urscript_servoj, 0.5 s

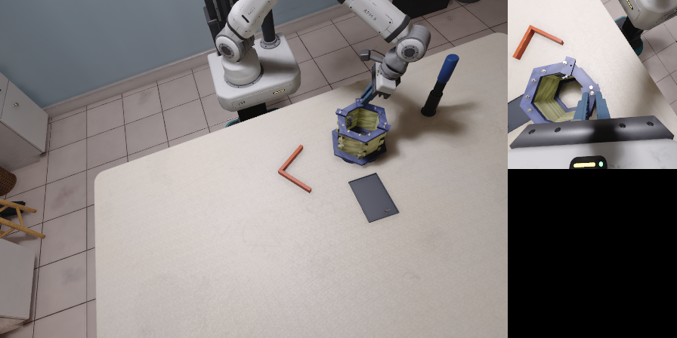R joints -45 35 88 -7 79 161, 438 337 156, -18 -36 -92, -92 40 2, 12. Torso joints 419. Base. Camera 1062 -42 937, -53 -2 -85, 23 96 -17
servoj([-0.7843, 0.6166, 1.5379, -0.1309, 1.3872, 2.8080])
rq_move(227)
set_torso([0.419])
set_base([0.000, 0.000, 0.0000])

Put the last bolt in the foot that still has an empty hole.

servoj([-0.7546, 0.5867, 1.5216, -0.1195, 1.3824, 2.7511])
set_base([0.000, 0.000, 0.0003])
